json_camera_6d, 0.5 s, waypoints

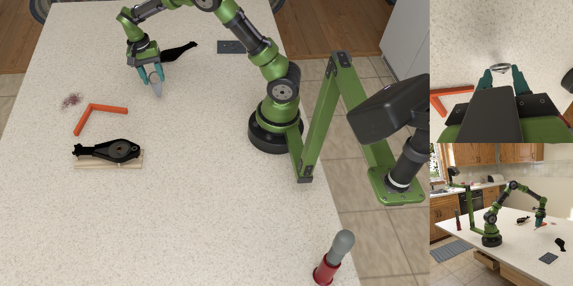R -201 -214 1235, 21 66 72, 97 -19 -11, 45. Camera 891, 0 -64 -77
{"arm": {"position": [-0.201, -0.214, 1.235], "rotation": [-0.063, -0.726, 0.685, 0.975, -0.192, -0.113], "gripper": 0.045}}

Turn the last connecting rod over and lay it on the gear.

{"arm": {"position": [-0.198, -0.215, 1.231], "rotation": [-0.007, -0.991, 0.135, 0.984, -0.031, -0.176], "gripper": 0.036}}
